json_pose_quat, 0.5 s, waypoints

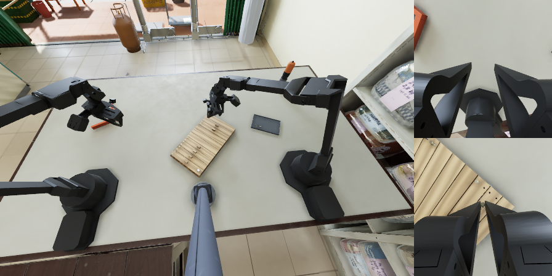R 374 -64 66, -9 32 -94, 100 2 -8, 6. L 302 342 149, 1 0 -100, -48 -88 -1, 34. Head -6 60. Camera -94 -7 652, 50 -5 -87, -10 -100 0
{"right": {"position": [0.374, -0.064, 0.066], "rotation": [0.147, -0.693, -0.701, -0.085], "gripper": 0.006}, "left": {"position": [0.302, 0.342, 0.149], "rotation": [0.003, -0.968, 0.250, -0.005], "gripper": 0.034}, "head": [-0.099, 1.047]}

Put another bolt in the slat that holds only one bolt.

{"right": {"position": [0.373, -0.035, 0.047], "rotation": [0.128, -0.623, -0.765, -0.102], "gripper": 0.001}, "left": {"rotation": [0.003, -0.968, 0.251, -0.004], "gripper": 0.033}}
